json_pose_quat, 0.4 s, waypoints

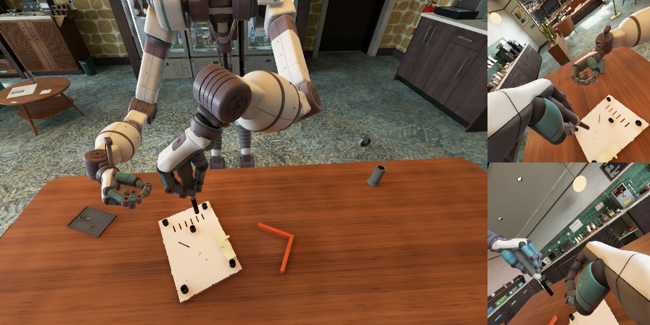R 703 -220 995, 19 96 -20, 96 -13 26, 0, tips 24 49 133, 27 67 135, 9 56 79. L 754 -80 1074, 7 9 -99, -27 96 7, 5, tips 21 -44 152, 33 -80 156, 8 -59 149. Base. Camera 1112 38 1487, -73 3 -68, 5 100 -2
{"right": {"position": [0.703, -0.220, 0.995], "rotation": [0.333, -0.527, -0.568, -0.537], "gripper": 0.000, "thumb": [0.024, 0.049, 0.133], "index": [0.027, 0.067, 0.135], "middle": [0.009, 0.056, 0.079]}, "left": {"position": [0.754, -0.080, 1.074], "rotation": [0.039, -0.133, 0.989, 0.042], "gripper": 0.005, "thumb": [0.021, -0.044, 0.152], "index": [0.033, -0.080, 0.156], "middle": [0.008, -0.059, 0.149]}, "base": [0.000, 0.000, 0.000]}

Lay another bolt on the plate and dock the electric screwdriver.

{"right": {"position": [0.714, -0.171, 0.941], "rotation": [0.372, -0.550, -0.439, -0.605], "thumb": [0.026, 0.058, 0.129], "index": [0.029, 0.060, 0.131]}, "left": {"position": [0.753, -0.080, 1.075], "gripper": 0.000, "thumb": [0.024, -0.074, 0.139], "index": [0.030, -0.054, 0.146], "middle": [0.009, -0.059, 0.149]}}
